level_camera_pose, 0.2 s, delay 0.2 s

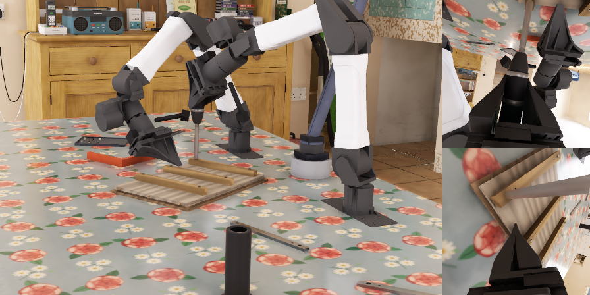R -99 444 1775, 52 71 -48, 43 -70 -57, 0. L -54 302 1807, -59 54 60, -71 0 -70, 34. Camera 473, 0 22 98, 100 -2 0
R475611694552571452543430443000 L487576702441554560429500430034

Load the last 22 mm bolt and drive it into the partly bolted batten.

L487576702441554560429500430024
